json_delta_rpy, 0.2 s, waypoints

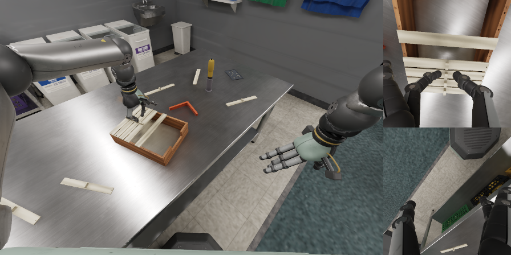R 368 -327 192, 0 0 -100, 0 100 0, 126, tips 0 -76 145, 23 100 132, 0 74 147, -23 100 132. L 644 262 134, -1 1 -100, -91 42 1, 22, tips 0 21 145, 23 -102 129, 0 -19 146, -23 -102 130. Base. Camera 133 1 639, 66 1 -75, 2 -100 0

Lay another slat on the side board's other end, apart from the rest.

{"right": {"position": {"x": -0.5, "y": 0.8, "z": 0.5}, "rotation": {"roll": 0.0, "pitch": 0.1, "yaw": 0.0}, "thumb": {"thumb_x": 0.0, "thumb_y": 0.3, "thumb_z": 0.1}, "index": {"index_x": 0.0, "index_y": 3.4, "index_z": -3.4}, "middle": {"middle_x": 0.0, "middle_y": -0.1, "middle_z": 0.0}, "ring": {"ring_x": 0.0, "ring_y": 3.4, "ring_z": -3.4}}, "left": {"position": {"x": -0.5, "y": 0.7, "z": 0.1}, "thumb": {"thumb_x": 0.0, "thumb_y": -0.8, "thumb_z": 0.1}, "index": {"index_x": 0.0, "index_y": -0.1, "index_z": -0.1}, "middle": {"middle_x": 0.0, "middle_y": 0.1, "middle_z": -0.1}, "ring": {"ring_x": 0.0, "ring_y": -0.1, "ring_z": 0.3}}, "base": {"forward": 2.5, "left": -3.5, "turn_left": 0.7}}
